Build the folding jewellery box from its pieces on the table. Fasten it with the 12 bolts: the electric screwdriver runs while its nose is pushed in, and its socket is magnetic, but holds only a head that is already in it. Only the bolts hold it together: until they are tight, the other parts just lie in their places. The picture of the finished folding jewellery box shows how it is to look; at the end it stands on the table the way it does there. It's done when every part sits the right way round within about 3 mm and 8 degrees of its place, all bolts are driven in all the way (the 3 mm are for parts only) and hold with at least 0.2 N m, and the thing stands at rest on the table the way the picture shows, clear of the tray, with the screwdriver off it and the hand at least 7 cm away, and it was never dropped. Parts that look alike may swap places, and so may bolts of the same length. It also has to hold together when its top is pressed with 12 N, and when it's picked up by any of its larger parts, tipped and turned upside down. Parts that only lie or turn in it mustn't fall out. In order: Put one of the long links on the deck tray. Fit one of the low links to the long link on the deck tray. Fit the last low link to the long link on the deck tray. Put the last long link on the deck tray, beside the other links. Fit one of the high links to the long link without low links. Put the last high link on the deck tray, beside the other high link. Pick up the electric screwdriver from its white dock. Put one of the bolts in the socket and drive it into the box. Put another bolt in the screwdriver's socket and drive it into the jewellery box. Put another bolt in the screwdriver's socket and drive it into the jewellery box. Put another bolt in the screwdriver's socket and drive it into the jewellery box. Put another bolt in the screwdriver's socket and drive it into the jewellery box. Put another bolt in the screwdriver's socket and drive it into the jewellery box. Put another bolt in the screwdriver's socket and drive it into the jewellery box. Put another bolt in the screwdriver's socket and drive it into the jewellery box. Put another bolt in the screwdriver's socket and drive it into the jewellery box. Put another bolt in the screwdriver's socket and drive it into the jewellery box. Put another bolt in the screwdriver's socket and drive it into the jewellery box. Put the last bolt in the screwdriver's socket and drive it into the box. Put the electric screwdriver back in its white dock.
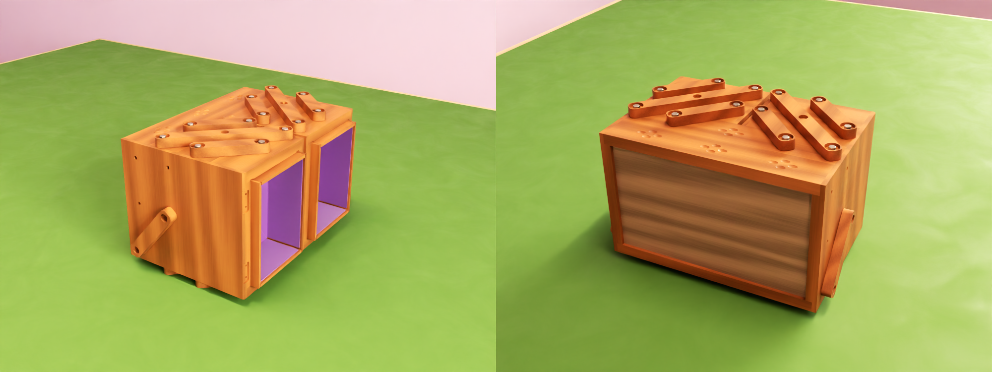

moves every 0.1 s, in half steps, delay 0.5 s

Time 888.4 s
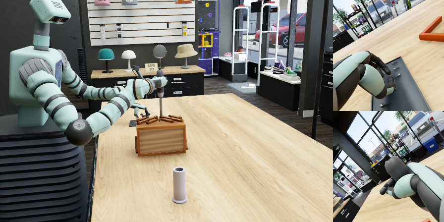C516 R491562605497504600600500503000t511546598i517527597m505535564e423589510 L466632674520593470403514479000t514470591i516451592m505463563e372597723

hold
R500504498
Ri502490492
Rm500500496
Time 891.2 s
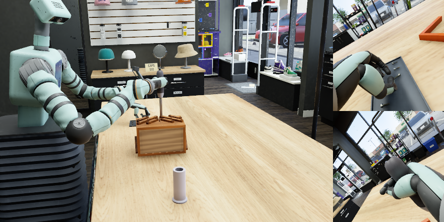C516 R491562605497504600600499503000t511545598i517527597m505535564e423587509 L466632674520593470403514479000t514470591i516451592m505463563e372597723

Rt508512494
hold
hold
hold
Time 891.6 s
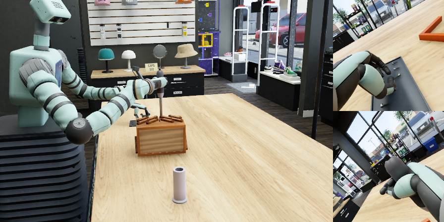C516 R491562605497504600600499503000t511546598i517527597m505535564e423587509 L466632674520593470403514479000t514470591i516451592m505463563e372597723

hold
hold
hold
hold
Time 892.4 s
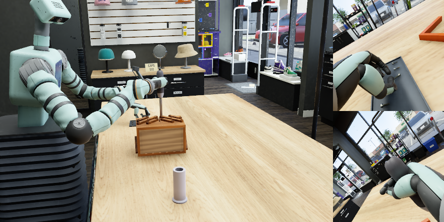C516 R491562605497504600600499503000t511545598i517527597m505535564e423587509 L466632674520593470403514479000t514470591i516451592m505463563e372597723

L501510496
hold
hold
hold
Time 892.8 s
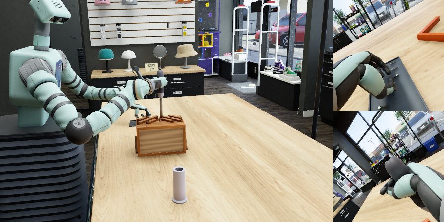C516 R491562605497504600600499503000t511545598i517527597m505535564e423587509 L468633673519593470402514483000t514470591i516451592m505463563e374597722

hold
hold
hold
hold
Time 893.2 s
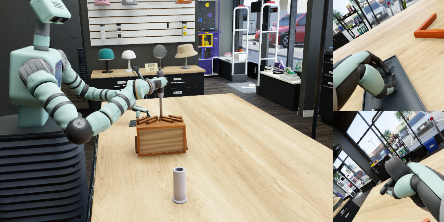C516 R491562605497504600600499503000t511545598i517527597m505535564e423587509 L468636672518594469402513484000t514470591i516451592m505463563e374598722

hold
hold
hold
hold
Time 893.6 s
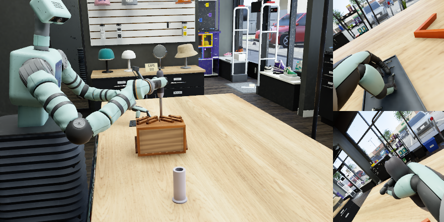C516 R491562605497504600600499503000t511545598i517527597m505535564e423587509 L468636672518594469402513484000t514470591i516451592m505463563e374598722

Rt509513494
hold
hold
Rt509514493 L500500500
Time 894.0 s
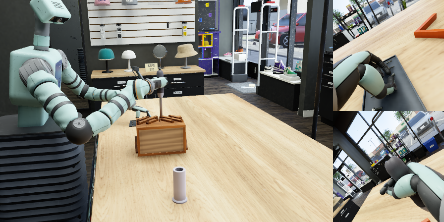C516 R491562605497504600600499503000t511545598i517527597m505535564e423587509 L468636672518594469402513484000t514470591i516451592m505463563e374598722

L500502500
hold
hold
hold
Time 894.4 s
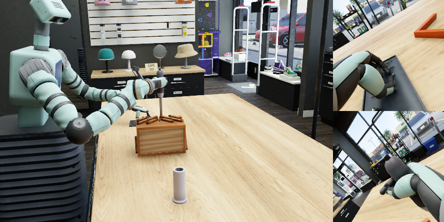C516 R491562605497504600600499503000t511545599i517527597m505535564e423587509 L468636672518594469402513484000t514470591i516451592m505463563e374598722

Lt500499501i500502500
Lt500496501i500505500
L500498500
Lt500496500i501505499
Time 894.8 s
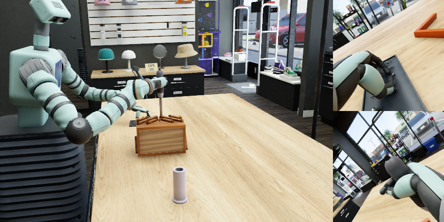C516 R491562605497504600600499503000t511545599i517527597m505535564e423587509 L468636672518594469402513484000t515470590i516451592m505463563e374598721

Lt499496500
L500500498t500500499m500500499
Li500502499m500500498
L498498498m500500497
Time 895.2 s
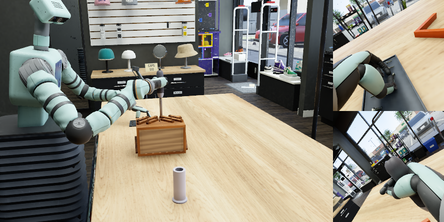C516 R491562605497504600600499503000t511545599i517527597m505535564e423587509 L468636672518594469402513484000t515467590i515454592m505463563e374598722

L498498500
Lt500499499i500501499m500500498
Rt509514492
L500500498
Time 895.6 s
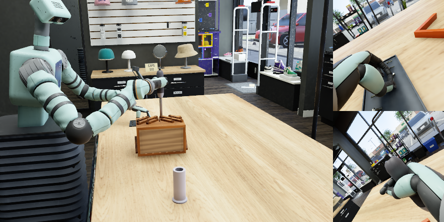C516 R491562605497504600600499503000t511545599i517527597m505535564e423587509 L468636672518594469402513484000t515466591i516455592m505463562e374598721

hold
Rt509513494
Lt500499500
hold
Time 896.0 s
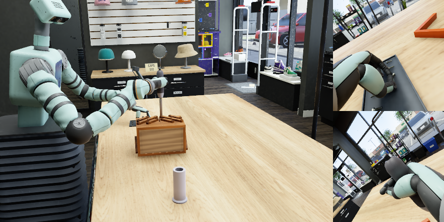C516 R491562605497504600600499503000t511545599i517527597m505535564e423587509 L468636672518594469402513484000t515467590i516456592m505463560e374598722

Rt509514493
Rt509514492 Le485534468
hold
hold
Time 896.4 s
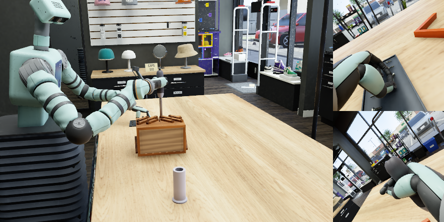C516 R491562605497504600600499503000t511545598i517527597m505535564e423587509 L468636672518594469402513484000t515467590i516456591m505463559e374598721

hold
Rt509512494
hold
hold
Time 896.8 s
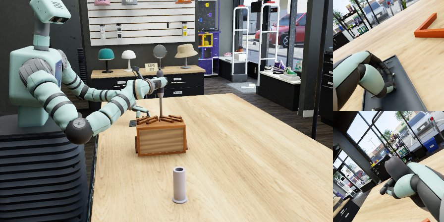C516 R491562605497504600600499503000t511545598i517527597m505535564e423587509 L468636672518594469402513484000t515467590i516456591m505463559e373601719

hold
Rt509513493
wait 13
R500498500 L500496500
R500484498 L498486500
R500464500 L498470498498500498500
R495440505506500499500t509512494 L499448494496500499500
R488424514506498501500 L499434492490500498500
R485412520509498503500 L498428488481498497500t501498499
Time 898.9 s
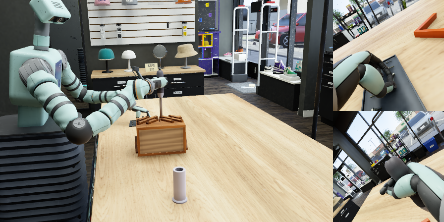C516 R491562605497504600600499503000t511546598i517527597m505535564e423587509 L468636672518594469402513484000t515467590i516456591m505463559e372602718

R482412529513498504500 L498432486473498496500
R478424544517496506500 L498442486469498495500
R472442559523494507500 L498450484469498495500
R466468572529494508500 L498456484467498495500
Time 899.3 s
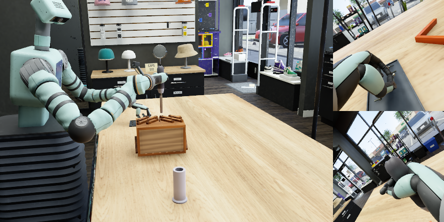C516 R491553606497501600600500503000t511546598i517527597m505535564e427585510 L469628671518593467402513483000t515467590i516456591m505463559e373600720

R461488579534494509500 L498458484467498495500
R459496579536494509500 L495460482467498495500
R462498570531490505500 L495464482467498495500
R468502553524484500500 L497466482467498493500
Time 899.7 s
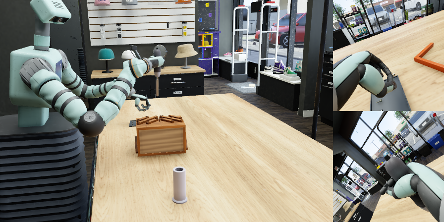C516 R487536614494489599600503506000t511546598i517527597m505535564e434585522 L469614668522583449403513479000t515467590i516456591m505463559e373598721

R475502534518484497500 L497470482469498493500
R485502518512486496500 L497474482469498495500
R489500508508490497500 L497476480467498495500
L499478482467498495500
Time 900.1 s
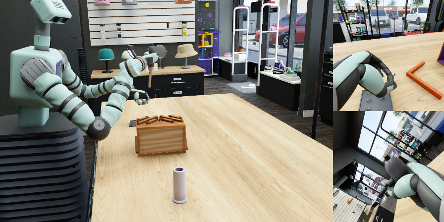C516 R479533630490464593599508513000t511546598i517527597m505535564e430599545 L468605664525567431404510474000t516467590i516456591m505463559e370600720

L499480482469498495500
L497480480469498495500
L497482478469498495500
L497488480473498494500
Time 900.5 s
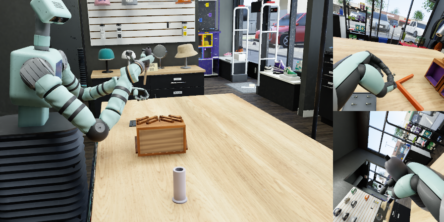C516 R475533637481454587597504524000t511546598i517527597m505535564e430600546 L468599660529550418405508471000t516467590i516456591m505463559e368602718

L498494484477498495500
R498496500 L498496486483498496500
L497498490490500499500
L497498494
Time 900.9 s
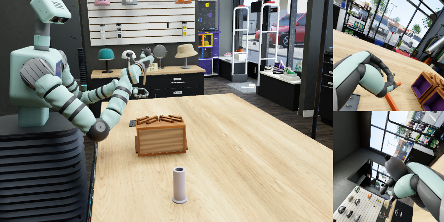C516 R474533638479453586597503526000t511546598i517527597m505535564e430599546 L468594656532525408405503468000t516467590i516456591m505463559e366608712

hold
L498498498
hold
hold
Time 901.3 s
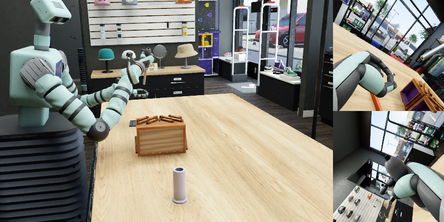C516 R474533638479453586597503526000t511546598i517527597m505535564e430599546 L469593652534509406406501466000t516467590i516456591m505463559e364610708

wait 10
Lt500499500
hold
hold
Li500501500
hold
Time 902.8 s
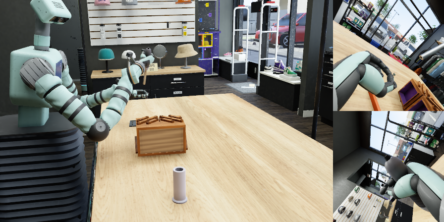C516 R474533638479453586597503526000t511546598i517527597m505535564e430599546 L468593652533508406406500467000t516467590i516456591m505463559e364610708

hold
Ri502490492
hold
Ri502490493 Lt499498499
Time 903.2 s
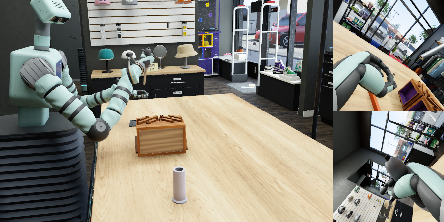C516 R474533638479453586597503526000t511546598i517527597m505535564e430599546 L468593652533508406406500467000t516467590i516456591m505463559e364610708

Ri502491494
Lt500498499
hold
Ri502490492
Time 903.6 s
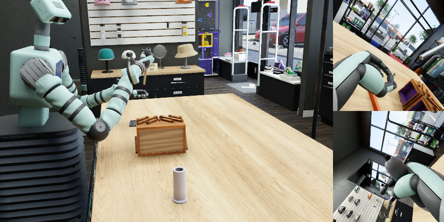C516 R474533638479453586597503526000t511545598i517526596m505535564e430599546 L468593652533508406406500467000t516467590i516456592m505463559e364610708

hold
Ri502490493
Ri502491494
hold
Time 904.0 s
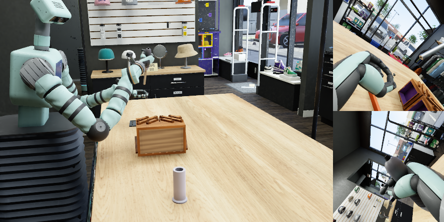C516 R474533638479453586597503526000t511545598i517526597m505535564e430599546 L468593652533508406406500467000t515466590i516456592m505463559e364610708

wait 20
Ri502490492
hold
Ri502490493
Rt509513493i502491494
hold
hold
hold
hold
hold
Rt509512494
hold
hold
hold
hold
hold
Ri502490492
hold
Ri502490493
Rt509513493i502491494
hold
hold
hold
hold
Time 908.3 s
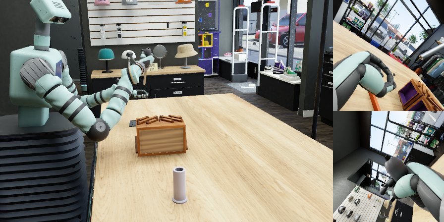C516 R474533638479453586597503526000t511546598i517526597m505535564e430599546 L468593652533508406406500467000t515466590i516456592m505463559e364610708

Rt509512494
R494502499502498498500
R491512497504492497500
R489524496507486493500
R485534494511482490500
R487542494513482490500
R489540496511484492500
R490534501507488493500
R489524510
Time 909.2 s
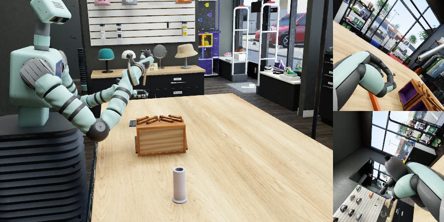C516 R473535638476452584596502528000t511545598i517526597m505535564e430599543 L468593652533508406406500467000t515466590i516456592m505463559e364610708

R491514509
R495504505
hold
hold
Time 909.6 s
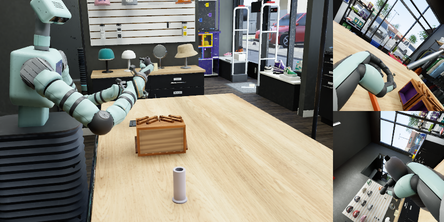C516 R470545637462446575591492541000t511545598i517526597m505535564e438584530 L469593652533509406406500467000t515466590i516456592m505463559e364610708

Ri502490492
hold
Ri502490493
Rt509513493i502491494
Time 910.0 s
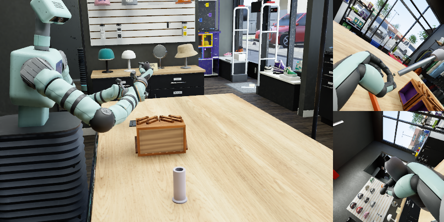C516 R469548638460446574590490542000t511545598i517526597m505535564e438585530 L468593652533508406406500467000t515466590i516456592m505463559e364610708

hold
hold
hold
hold
Rt509512494
hold
hold
hold
Ri502490492
hold
Ri502490493
Rt509513493i502491494
hold
hold
hold
hold
Rt509512494
hold
hold
hold
hold
Ri502490492
hold
Ri502490493
Rt509513493i502491494
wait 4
Rt509512494
hold
hold
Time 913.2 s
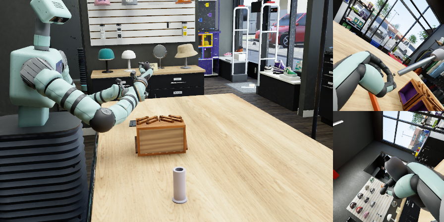C516 R469548638460446574590490542000t511546598i517526597m505535564e438585530 L468593652533508406406500467000t515466590i516456592m505463559e364610708

hold
hold
Ri502490492
hold
Ri502490493
Rt509513493i502491494
hold
hold
hold
hold
Rt509512494
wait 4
Ri502490492
R496496501
R496498503i502490493
R498498502t509513493i502491494
R498498502
R496500503
L498496498
R496500501t509512494
R496500501
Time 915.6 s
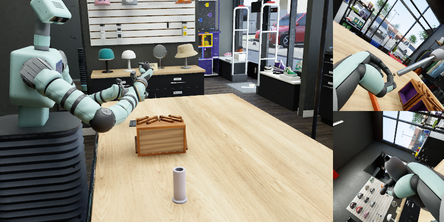C516 R469548639460446574590490542000t511546598i517526597m505535564e438585531 L468593652533508406406500467000t515466590i516456592m505463559e364610708

R496498503
hold
R498496502
R498494502
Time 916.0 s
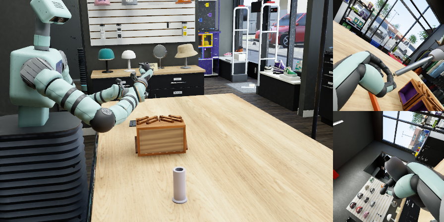C516 R469549639460446574590490542000t511546598i517526597m505535564e438585531 L468593652533508406406500467000t515466590i516456592m505463559e364610708

R496492503
R494494501
Ri502490492
R494496499
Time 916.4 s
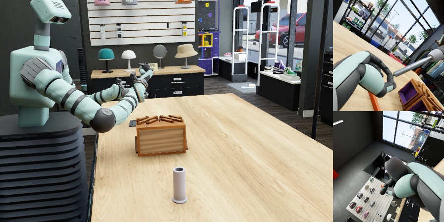C516 R469549640460446574590490542000t511546598i517526597m505535564e438585532 L468593652533508406406500467000t515466590i516456592m505463559e364610708

R493496497500498498500i502490493
R495496495501496496500t509513493i502491494
R497498496501494496500
R498496500499492494500
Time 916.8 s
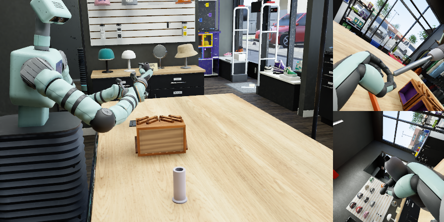C516 R469549640460446574590490542000t511546598i517526596m505535564e438586532 L468593652533508406406500467000t515466590i516456592m505463559e364610708

R497494507495496497500
R498492512490506503500t509512494
R498490514489514506500
R496490515489516506500
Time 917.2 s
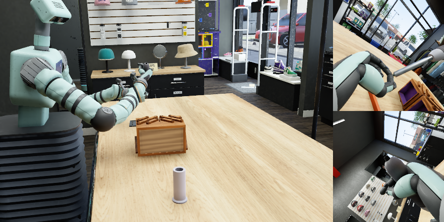C516 R468549640457447573589488545000t511546598i517526597m505535564e440583531 L468593652533508406406500467000t515466590i516456592m505463559e364610708

R496492511490510503500
R495496505496500499500
R494498503497494494500
R494498501499492494500
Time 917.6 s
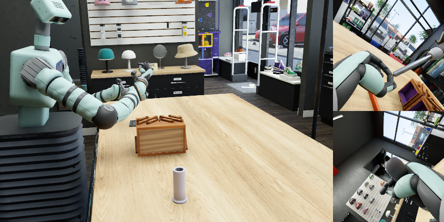C516 R469549642460450577590492542000t511546598i517526597m505535564e439585533 L468593652533508406406500467000t515466590i516456592m505463559e364610708

hold
R496496499500498498500i502490492
R498494498
R498492498i502490493
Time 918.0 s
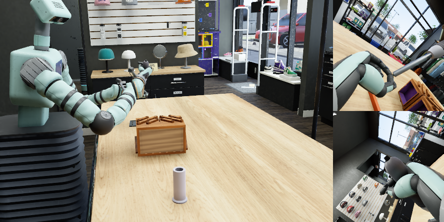C516 R468549644461454580591494541000t511546598i517526597m505535564e438587534 L468593652533508406406500467000t515467590i516456592m505463559e364610708

R497490496t509513493i502491494
R499488496
R499486494
R499486492
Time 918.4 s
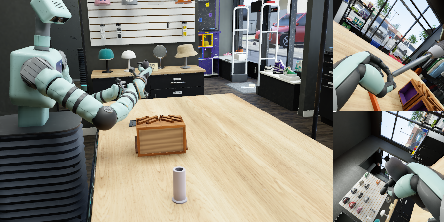C516 R468549644458455579590492543000t511546598i517526596m505535564e440583533 L468593652533508406406500467000t515467591i516456592m505463559e364610708

R499484492t509512494
R499484492 Li500502499
R499488494
hold
